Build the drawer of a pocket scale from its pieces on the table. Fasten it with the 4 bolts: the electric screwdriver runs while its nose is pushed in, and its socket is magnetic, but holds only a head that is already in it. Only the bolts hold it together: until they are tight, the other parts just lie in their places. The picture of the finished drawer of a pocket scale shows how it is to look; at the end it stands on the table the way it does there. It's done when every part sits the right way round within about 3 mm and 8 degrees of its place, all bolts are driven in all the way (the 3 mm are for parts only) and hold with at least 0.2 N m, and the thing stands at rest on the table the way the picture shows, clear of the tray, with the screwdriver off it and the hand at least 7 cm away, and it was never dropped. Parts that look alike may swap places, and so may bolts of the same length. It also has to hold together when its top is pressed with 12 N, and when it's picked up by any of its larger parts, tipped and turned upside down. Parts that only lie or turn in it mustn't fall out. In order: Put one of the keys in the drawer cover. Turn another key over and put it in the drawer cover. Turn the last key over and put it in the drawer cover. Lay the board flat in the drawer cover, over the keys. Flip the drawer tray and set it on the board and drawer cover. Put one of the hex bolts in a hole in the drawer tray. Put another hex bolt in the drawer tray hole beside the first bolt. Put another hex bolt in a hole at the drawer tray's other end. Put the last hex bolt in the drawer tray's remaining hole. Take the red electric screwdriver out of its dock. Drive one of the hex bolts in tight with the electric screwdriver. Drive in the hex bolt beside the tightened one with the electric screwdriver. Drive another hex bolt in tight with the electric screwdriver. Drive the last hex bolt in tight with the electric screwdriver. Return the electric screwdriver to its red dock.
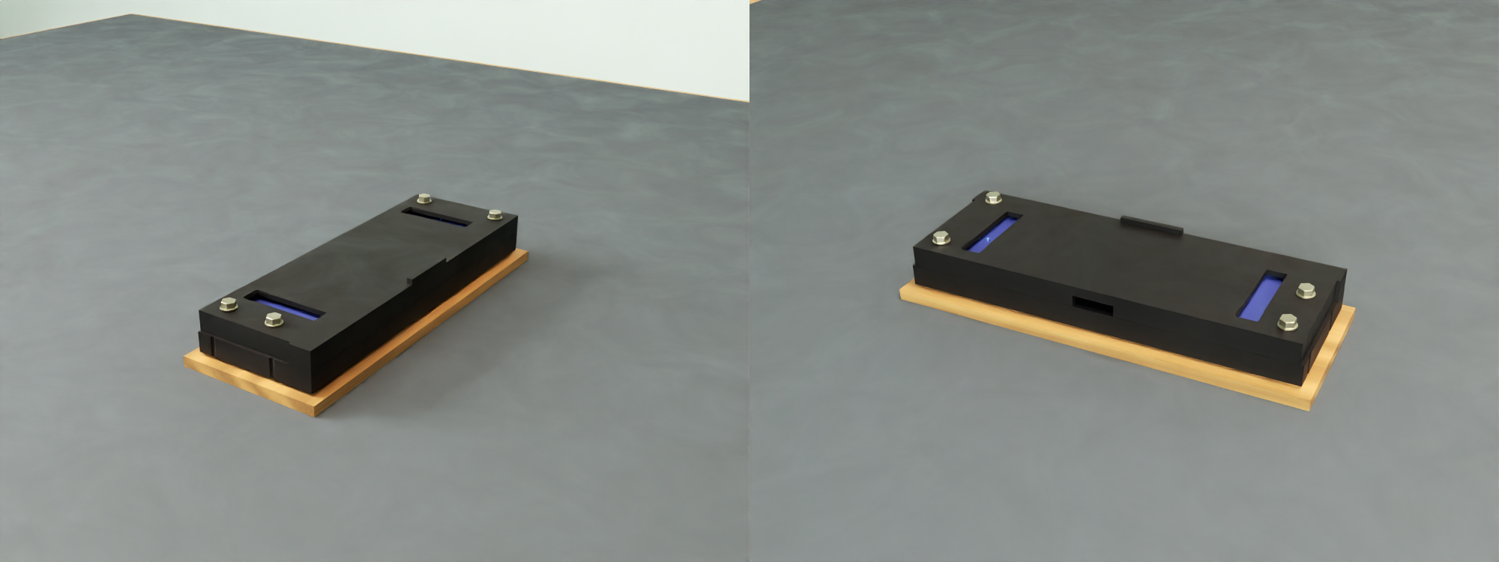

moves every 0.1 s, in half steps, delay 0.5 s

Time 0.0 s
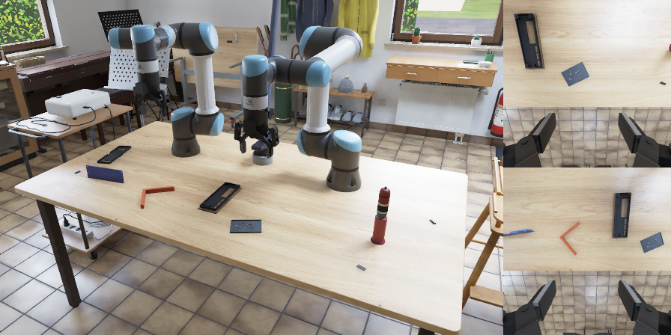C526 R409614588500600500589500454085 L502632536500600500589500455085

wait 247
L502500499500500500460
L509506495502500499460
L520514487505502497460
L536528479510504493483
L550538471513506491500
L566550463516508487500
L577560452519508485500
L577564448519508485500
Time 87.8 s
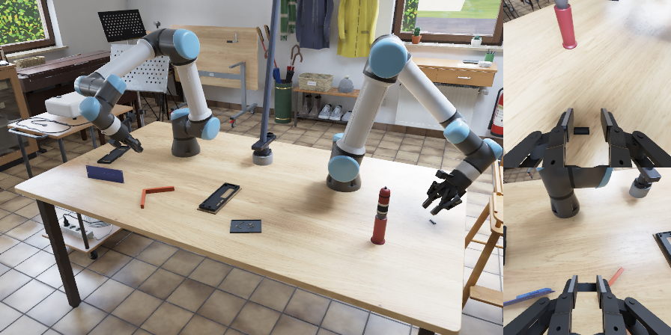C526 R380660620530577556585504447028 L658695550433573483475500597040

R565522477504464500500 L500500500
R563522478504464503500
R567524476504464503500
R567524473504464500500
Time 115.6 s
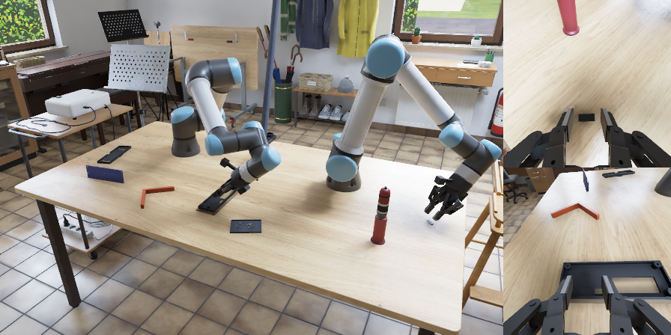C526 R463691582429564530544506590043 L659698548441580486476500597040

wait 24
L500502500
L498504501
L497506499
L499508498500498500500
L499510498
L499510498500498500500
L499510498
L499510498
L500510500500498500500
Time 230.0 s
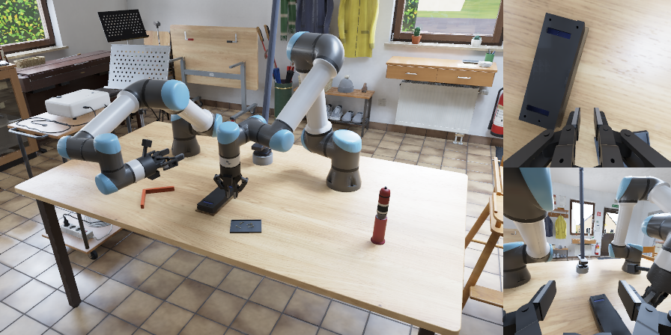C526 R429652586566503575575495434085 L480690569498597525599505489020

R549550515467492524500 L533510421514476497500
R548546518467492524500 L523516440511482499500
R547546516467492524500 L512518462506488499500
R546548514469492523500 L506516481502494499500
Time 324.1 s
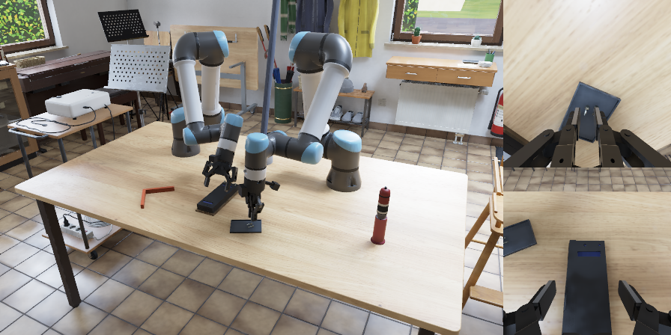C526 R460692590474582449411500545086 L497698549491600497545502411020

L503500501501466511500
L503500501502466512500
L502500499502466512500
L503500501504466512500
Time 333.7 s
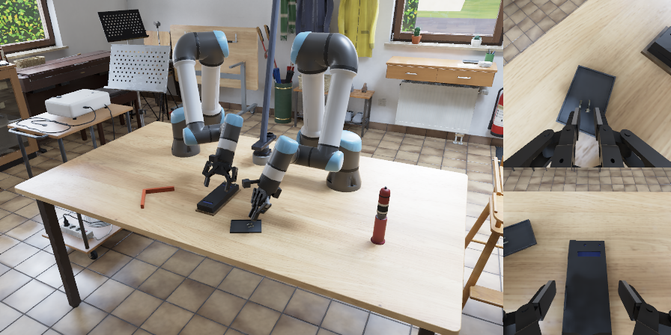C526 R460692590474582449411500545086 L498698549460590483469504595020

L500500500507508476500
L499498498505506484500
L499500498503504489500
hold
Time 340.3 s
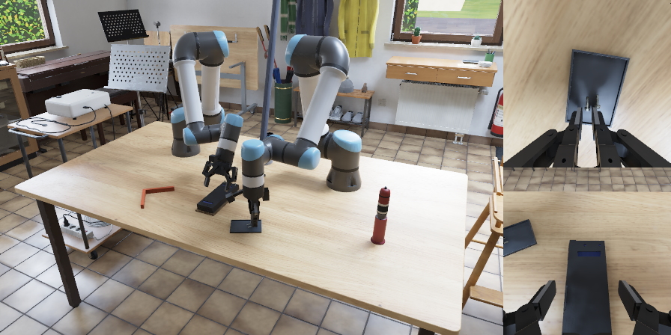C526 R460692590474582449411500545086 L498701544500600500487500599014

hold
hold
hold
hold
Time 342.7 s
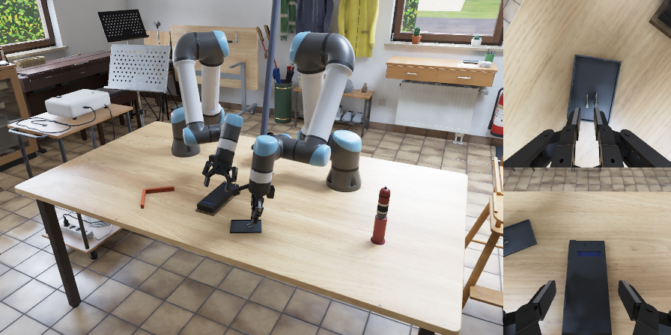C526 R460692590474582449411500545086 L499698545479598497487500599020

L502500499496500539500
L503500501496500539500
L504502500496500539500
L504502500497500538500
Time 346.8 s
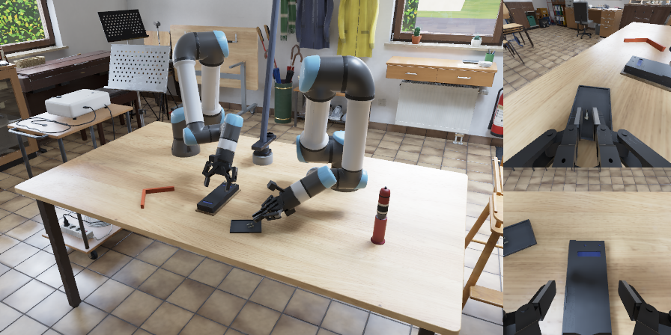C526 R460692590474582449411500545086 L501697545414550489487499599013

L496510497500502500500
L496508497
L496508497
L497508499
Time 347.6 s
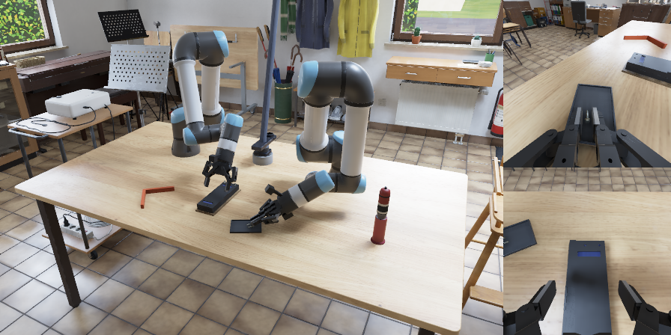C526 R460692590474582449411500545086 L499701544414550491489499599014

L497506499
L497506499
L499506498
L500500500
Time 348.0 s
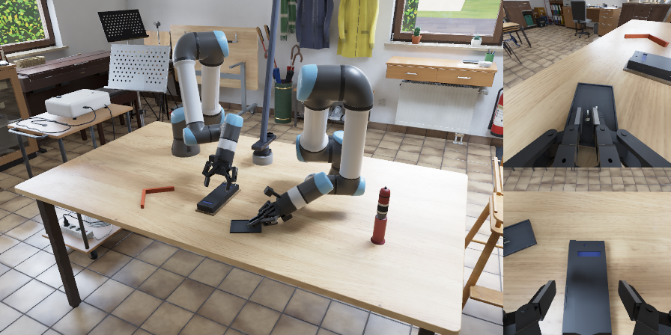C526 R460692590474582449411500545086 L498702544414550491489499599014

hold
hold
hold
hold
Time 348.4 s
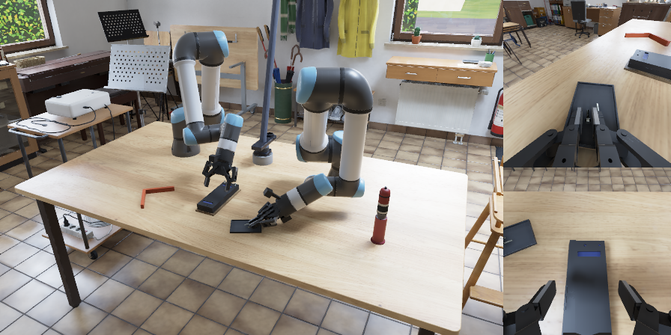C526 R460692590474582449411500545086 L498703544414550490489500599014

hold
hold
hold
L500498500500500500493
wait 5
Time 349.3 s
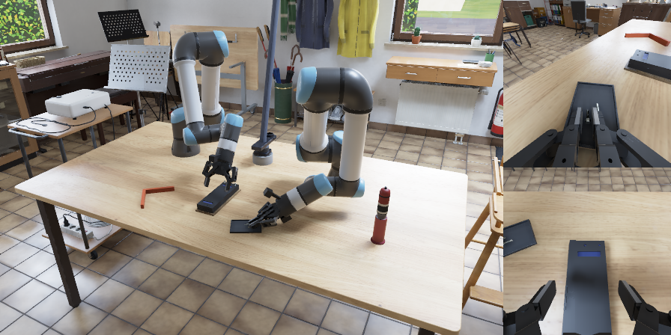C526 R460692590474582449411500545086 L498703544414550491489499599014

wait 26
R500502500 L502496499
R500508500 L502492499
R500514500 L499482498
R498520501 L497470499
R498524501 L497462499
R500528500 L494458501501500497500
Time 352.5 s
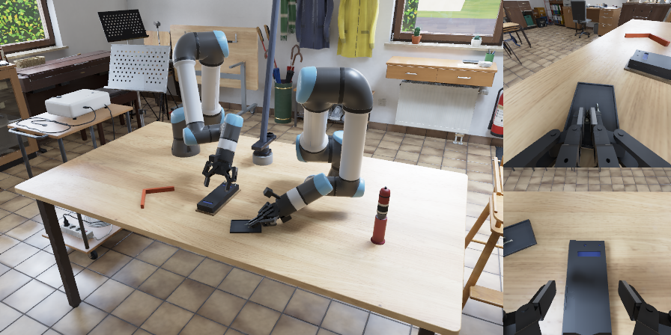C526 R460693590474582449411500545086 L498703544414550490489499599008

R502528499 L485464501502500490500
R501522497 L475472500502500483500
R500518500 L463482499504498478500
R500512500 L453492500505498470500
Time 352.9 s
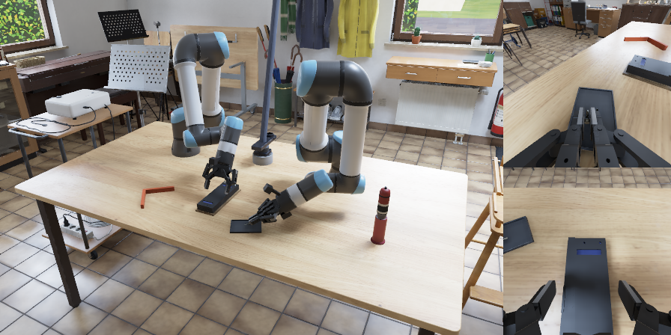C526 R460697590474582449411500545086 L497697544414550490489500599008

R500508500 L444498498506498465500
L440498498505496463500
R500500500500500500475 L438496499504496461500
L441496500504496461500
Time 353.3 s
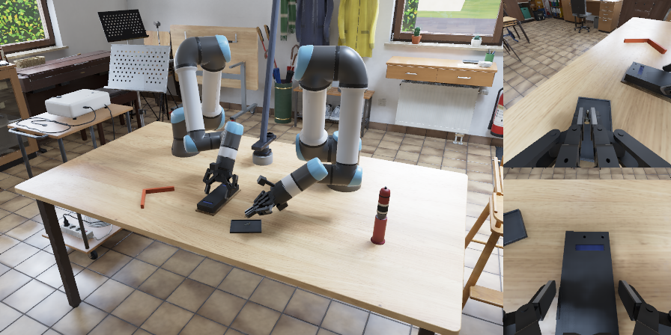C526 R460702590474582449411500545086 L492691544420559491488499599008

L444496500504496461500
L444498505506496460500
L448498514506498460500
L457498521505498463500
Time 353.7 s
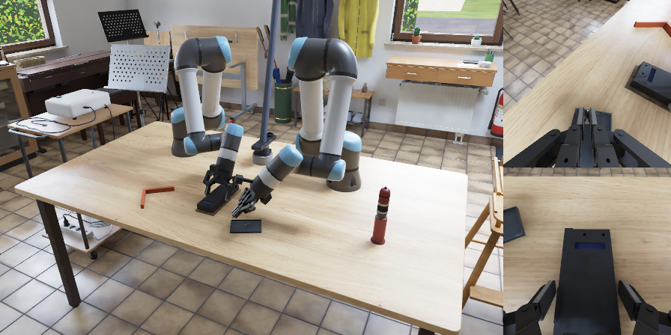C526 R460703590474582449411500545086 L481691543435576493487497599008

L462498531505496463500
L467500545504496461500
L471502552505498463500
L472500553505498463500
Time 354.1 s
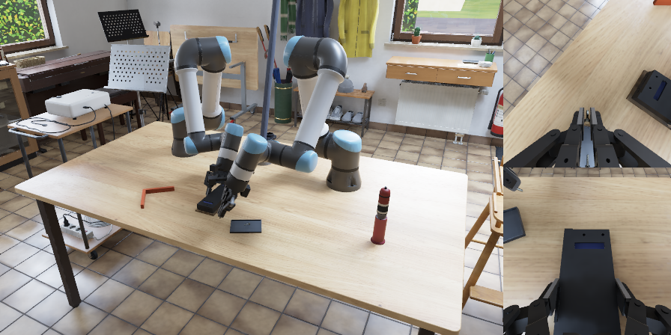C526 R460702590474582449411500545072 L468690544460592496484497599008

L471500556505498463500
L471498556505498463500
L474500553506498465500
L476500549507498467500
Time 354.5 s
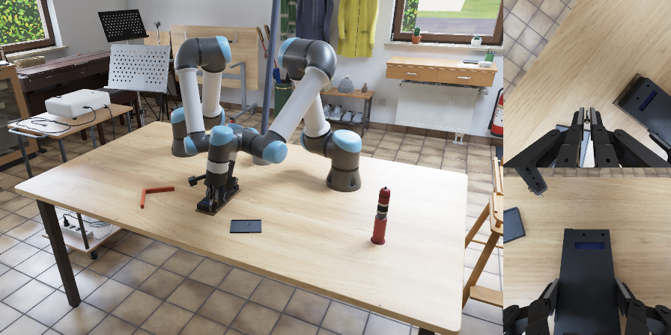C526 R460702590474582449411500545072 L460690553490600500481498598008

L481504542507498471500
L485510531504498478500
L491512518501498486500
L495512507
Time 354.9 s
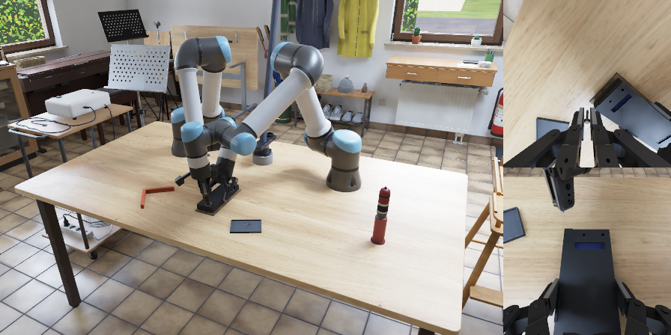C526 R460702590474582449411500545072 L454690565518598504479499598008

L496508502504500498500
L498504501502500499500
hold
hold
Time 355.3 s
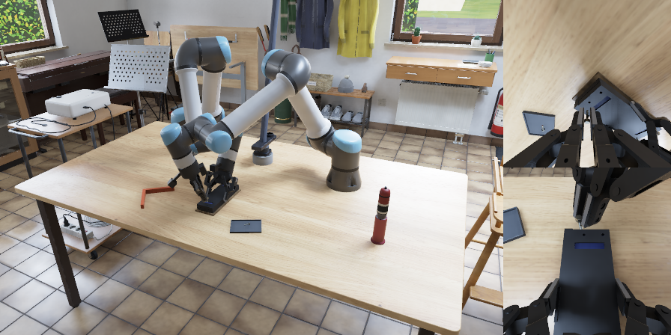C526 R460702590474582449411500545072 L451691572534594507477501597008

hold
hold
hold
hold
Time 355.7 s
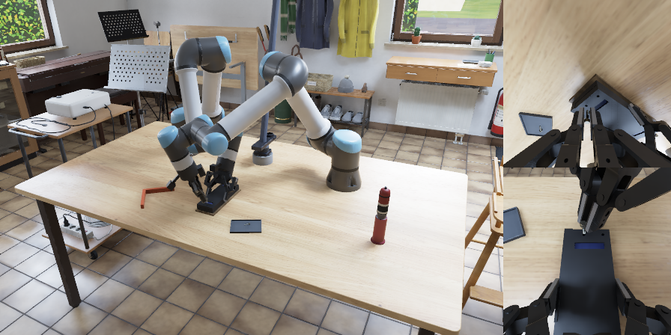C526 R460702590474582449411500545072 L450692573535593508477500597008

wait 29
L500504500497500499500
L499508498492500498500
L499512498491500496500
hold
hold
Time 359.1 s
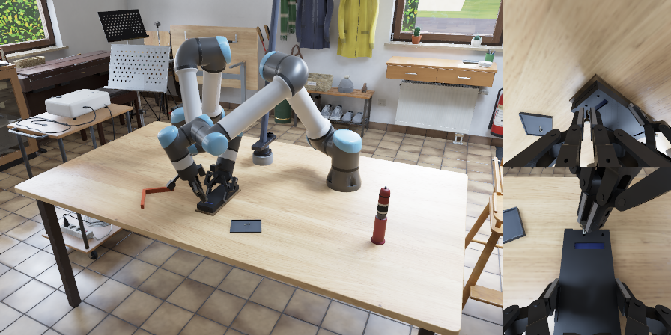C526 R460702590474582449411500545072 L450692572535593508477500597008

L498500501498500501500
hold
L500500500
hold
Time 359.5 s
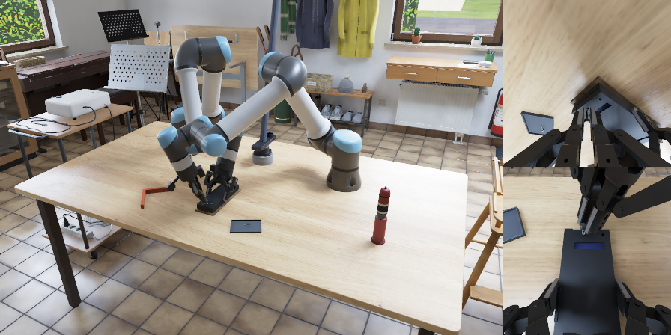C526 R460702590474582449411500545072 L450694572537593504477505597008

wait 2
L500502500
L500504500
L500506500
hold
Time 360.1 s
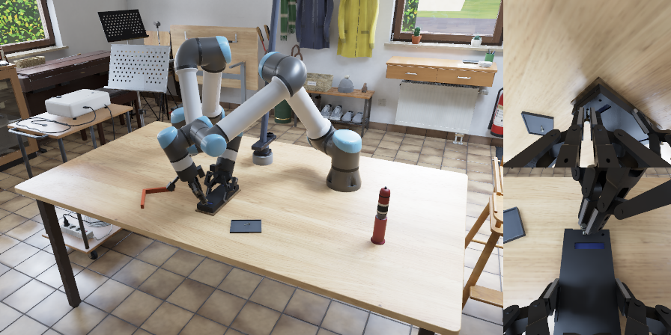C526 R460702590474582449411500545072 L450694572536593503477506597008

L501504502
L500504500
L500506500
L500506500
L500504500
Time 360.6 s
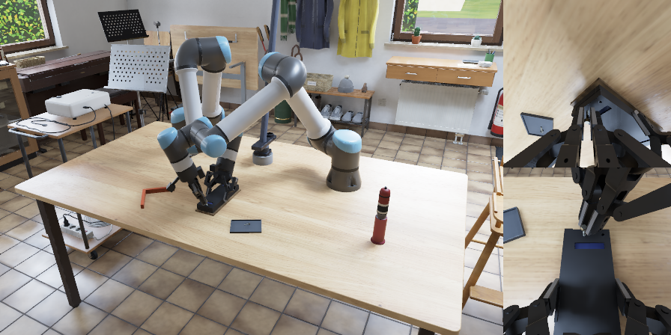C526 R460702590474582449411500545072 L450695572537593503477506597008

L500504500
hold
R500500500 L500500500
hold
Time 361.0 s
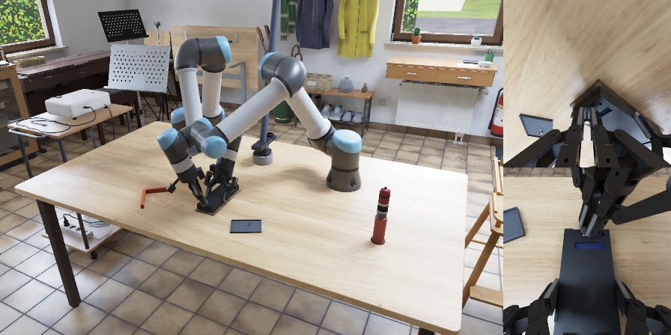C526 R460702590474582449411500545072 L450696572537593503477506597008

hold
hold
hold
hold
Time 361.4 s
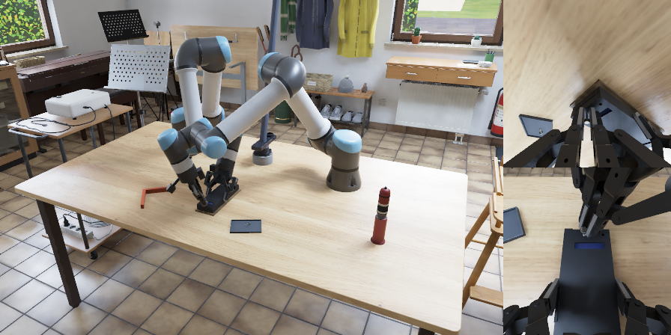C526 R460702590474582449411500545072 L450696572536593503477506597008

hold
hold
hold
hold
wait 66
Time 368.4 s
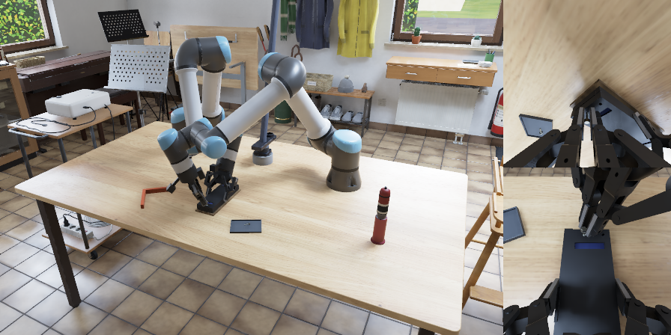C526 R460702590474582449411500545072 L450696572536593503477506597008

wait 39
L500500500500500500514
hold
hold
hold
L500498500
L500492500
L501482497
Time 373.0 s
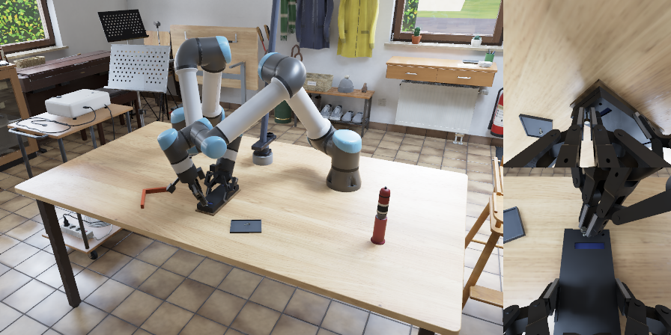C526 R460702590474582449411500545072 L450696572536593503477506597022

L502474495499500503500
L507472487498502510503
L513474477498502517500
L519484467498502522494
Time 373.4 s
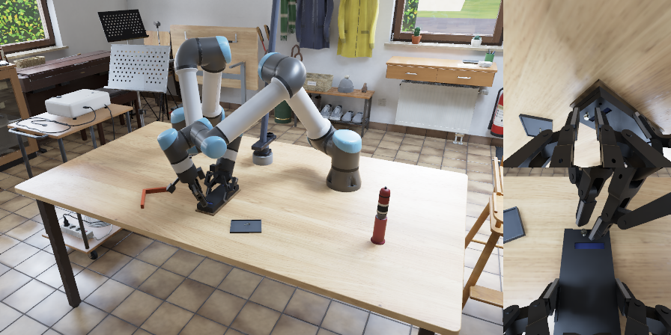C526 R460702590474582449411500545072 L450696572537593503477506597022

L525492457497502529500
L529498453495502534500
L533500451494502535500
L533502451494504535500
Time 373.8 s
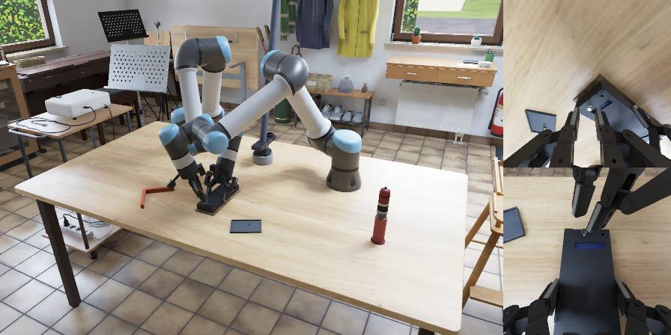C526 R460702590474582449411500545072 L451691571533594502478506597026

L535502450495504537500
L534502453495502537500
L530502455495502537500
L531502461494502535500
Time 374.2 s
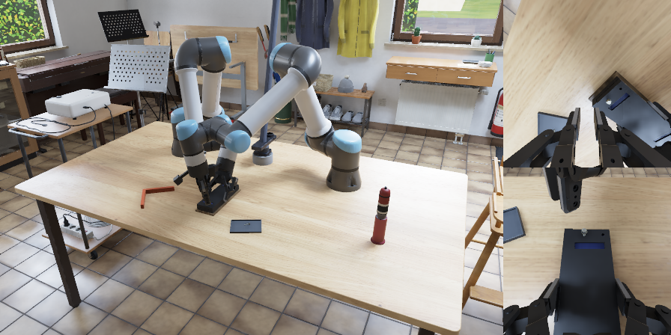C526 R460702590474582449411500545072 L457689561511599499478503598020

L540502469494502535500
L547500482494502535500
L553504492494504535500
L555504500495504537500
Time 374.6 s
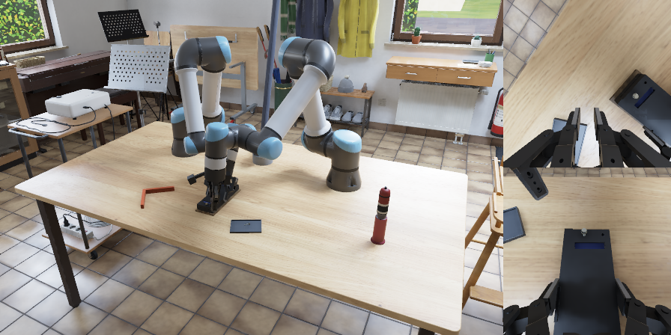C526 R460702590474582449411500545072 L463689552487599496480501598020

L555502505496502536500
L555500505496502536500
L555502505496504536500
L555506505495504534500
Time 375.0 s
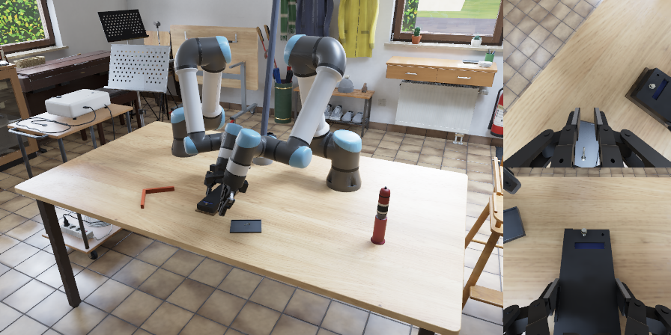C526 R460702590474582449411500545072 L473689545458591491481501598020

L553506506495504534500
L548510506497504533500
L539516504499502528500
L527524504500502521500
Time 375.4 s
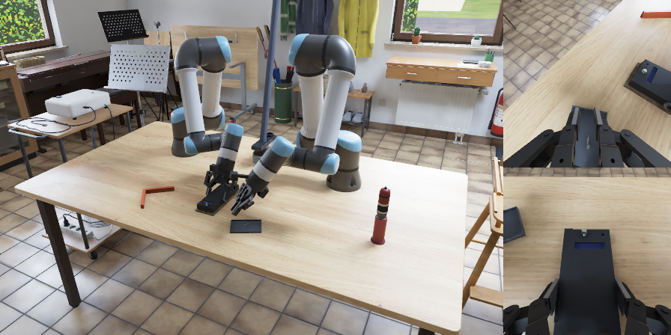C526 R460702590474582449411500545072 L483689546438578489483500599020

L517528502499502514500
L509528500500502509500
L502524499
L498518501
